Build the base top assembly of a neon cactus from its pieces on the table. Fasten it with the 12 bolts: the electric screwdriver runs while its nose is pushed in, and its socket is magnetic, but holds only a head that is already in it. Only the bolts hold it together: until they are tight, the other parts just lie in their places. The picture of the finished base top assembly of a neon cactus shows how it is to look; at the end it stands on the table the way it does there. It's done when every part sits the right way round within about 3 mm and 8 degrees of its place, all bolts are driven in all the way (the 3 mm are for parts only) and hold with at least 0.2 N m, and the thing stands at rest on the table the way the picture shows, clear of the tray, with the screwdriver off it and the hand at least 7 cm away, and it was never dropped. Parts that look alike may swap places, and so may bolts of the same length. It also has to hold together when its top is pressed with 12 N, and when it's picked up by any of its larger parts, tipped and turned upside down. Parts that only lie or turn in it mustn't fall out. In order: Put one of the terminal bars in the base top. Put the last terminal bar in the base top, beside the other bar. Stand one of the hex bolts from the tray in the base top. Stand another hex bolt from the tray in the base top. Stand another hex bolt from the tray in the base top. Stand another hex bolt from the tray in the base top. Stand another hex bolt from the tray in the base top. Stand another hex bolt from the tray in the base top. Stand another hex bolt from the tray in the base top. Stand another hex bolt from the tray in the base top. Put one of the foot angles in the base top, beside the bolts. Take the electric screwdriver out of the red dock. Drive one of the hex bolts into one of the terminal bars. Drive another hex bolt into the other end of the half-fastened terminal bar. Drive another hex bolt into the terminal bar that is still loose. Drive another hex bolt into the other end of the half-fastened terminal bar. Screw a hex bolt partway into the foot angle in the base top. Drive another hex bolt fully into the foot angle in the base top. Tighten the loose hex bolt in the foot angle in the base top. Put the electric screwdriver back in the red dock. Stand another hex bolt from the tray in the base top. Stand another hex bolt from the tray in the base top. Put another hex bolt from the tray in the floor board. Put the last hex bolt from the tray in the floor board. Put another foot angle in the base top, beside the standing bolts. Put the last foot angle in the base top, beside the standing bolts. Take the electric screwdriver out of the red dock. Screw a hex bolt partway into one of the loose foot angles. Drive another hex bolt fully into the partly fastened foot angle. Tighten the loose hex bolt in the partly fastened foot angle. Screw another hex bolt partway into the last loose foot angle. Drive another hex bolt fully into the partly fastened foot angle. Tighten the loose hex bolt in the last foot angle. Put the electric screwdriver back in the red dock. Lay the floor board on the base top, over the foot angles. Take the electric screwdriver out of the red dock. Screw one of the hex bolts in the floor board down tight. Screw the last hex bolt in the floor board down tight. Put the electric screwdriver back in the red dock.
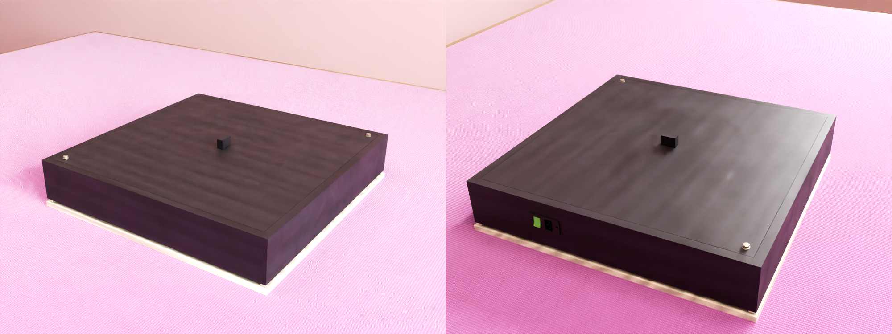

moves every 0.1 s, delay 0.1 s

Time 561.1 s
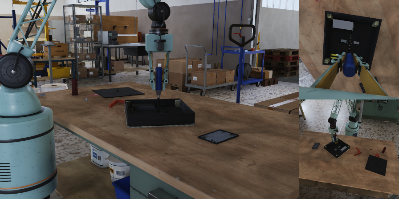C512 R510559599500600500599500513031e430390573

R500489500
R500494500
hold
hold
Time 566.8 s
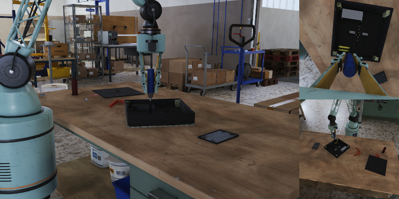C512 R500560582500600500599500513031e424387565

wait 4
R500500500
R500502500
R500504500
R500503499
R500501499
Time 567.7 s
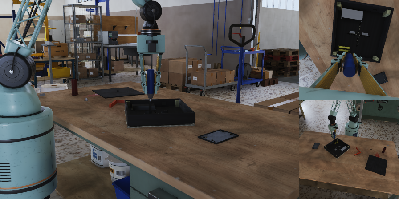C512 R500562582500600500599500513031e426387565

R500500500
hold
hold
hold
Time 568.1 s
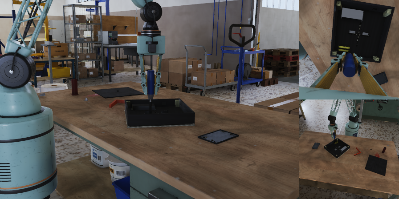C512 R500562582500600500599500513031e426387565

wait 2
R500500500
R500501500
R500502500
R500504500
hold
R499503500
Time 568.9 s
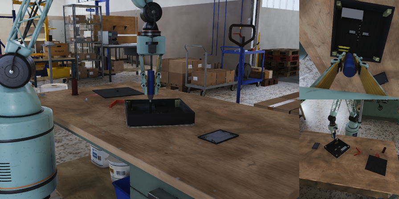C512 R500563582500600500599500513031e427388565

hold
R500503500
R500503500
hold
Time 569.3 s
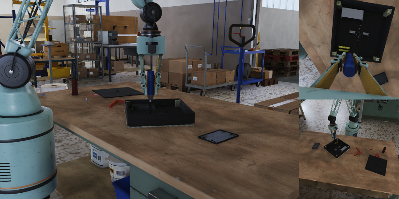C512 R500563582500600500599500513031e427388565

R499503500
hold
hold
hold
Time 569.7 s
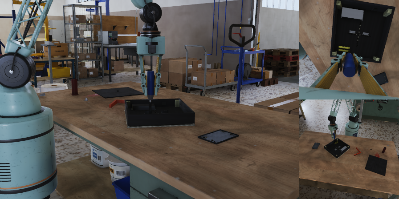C512 R500563582500600500599500513031e426388565

hold
hold
R500503500
hold
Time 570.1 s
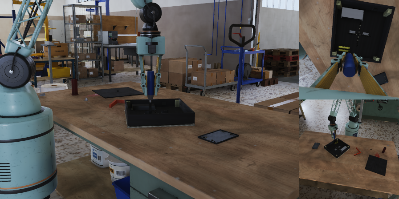C512 R500563582500600500599500513031e427388565

hold
R499503500
hold
hold
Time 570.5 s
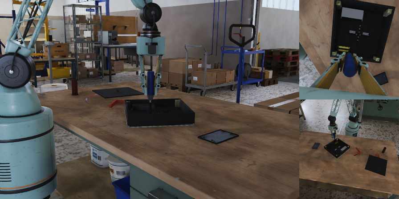C512 R500563582500600500599500513031e427388565

hold
hold
R500504500
hold
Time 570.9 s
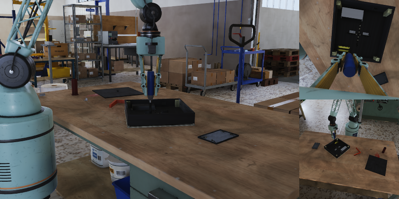C512 R500564582500600500599500513031e427388566

hold
hold
R499503499
hold
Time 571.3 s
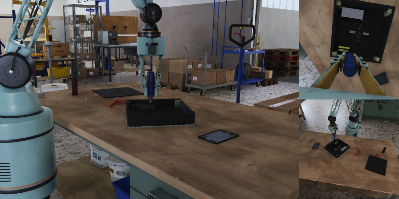C512 R500564582500600500599500513031e427388566

hold
hold
R500503500
hold
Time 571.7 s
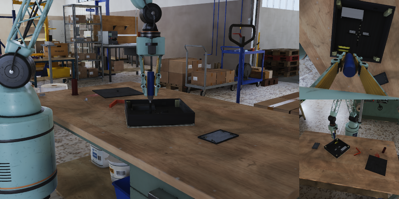C512 R500564582500600500599500513031e427388566

hold
hold
hold
R500503500
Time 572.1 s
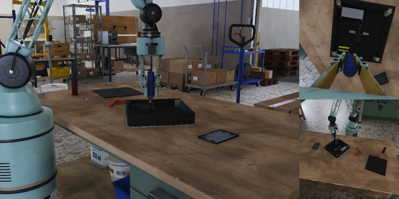C512 R500564582500600500599500513031e427388566

hold
hold
hold
R499503500
